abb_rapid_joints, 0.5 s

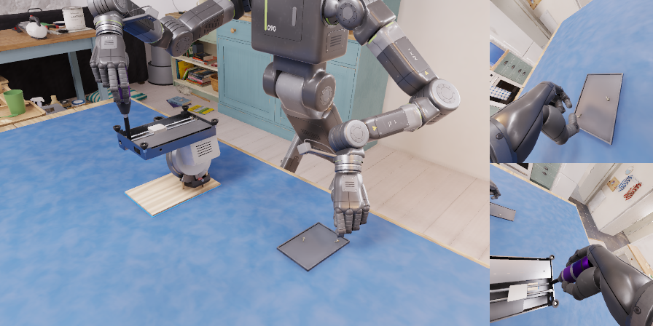R joints 70 1 -29 55 50 -84 -26, 628 -11 302, 1 3 -100, 57 82 3, 28, tips 16 27 124, 24 70 125, 6 70 125, -10 43 56, -22 42 51. L joints -7 51 -6 106 14 -68 65, 393 471 36, 3 3 -100, -76 -65 -4, 4, tips 18 -33 107, 18 -61 108, 7 -43 74, -10 -40 66, -21 -39 59. Torso joints 341. Base. Camera 1058 834 621, -62 -62 -49, -71 70 0
T_ROB_R: MoveAbsJ [70.4,1.5,-28.5,55.3,49.9,-84.1,-26.0], vmax, fine, tool0;
T_ROB_R: g_MoveTo 27.7;
T_ROB_R: Set_thumb [16.3,26.9,124.3];
T_ROB_R: Set_index [24.3,69.7,124.9];
T_ROB_R: Set_middle [5.6,69.6,124.7];
T_ROB_R: Set_ring [-10.0,42.9,56.3];
T_ROB_R: Set_little [-21.9,41.7,51.3];
T_ROB_L: MoveAbsJ [-7.1,51.1,-6.1,105.8,13.9,-67.9,64.6], vmax, fine, tool0;
T_ROB_L: g_MoveTo 3.9;
T_ROB_L: Set_thumb [17.6,-33.1,106.6];
T_ROB_L: Set_index [18.1,-60.7,107.9];
T_ROB_L: Set_middle [6.7,-43.3,73.8];
T_ROB_L: Set_ring [-10.0,-40.4,66.4];
T_ROB_L: Set_little [-21.3,-39.0,59.2];
Set_torso [340.9];
Set_base [0.0,0.0,0.0];

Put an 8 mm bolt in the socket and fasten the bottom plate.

T_ROB_R: MoveAbsJ [72.9,1.2,-28.1,54.7,50.2,-86.3,-25.0], vmax, fine, tool0;
T_ROB_R: g_MoveTo 13.1;
T_ROB_R: Set_thumb [19.2,60.6,111.3];
T_ROB_R: Set_index [22.1,54.7,120.7];
T_ROB_R: Set_middle [6.2,53.5,118.7];
T_ROB_R: Set_ring [-10.0,42.9,56.1];
T_ROB_R: Set_little [-21.6,41.6,51.6];
T_ROB_L: MoveAbsJ [-7.3,51.1,-6.0,105.9,13.9,-67.9,64.7], vmax, fine, tool0;
T_ROB_L: g_MoveTo 3.8;
T_ROB_L: Set_thumb [17.7,-33.3,107.0];
T_ROB_L: Set_index [18.1,-60.6,107.8];
T_ROB_L: Set_middle [6.6,-43.5,73.9];
T_ROB_L: Set_ring [-10.0,-40.5,66.4];
T_ROB_L: Set_little [-21.2,-38.3,58.4];
Set_base [0.0,-0.2,0.0];
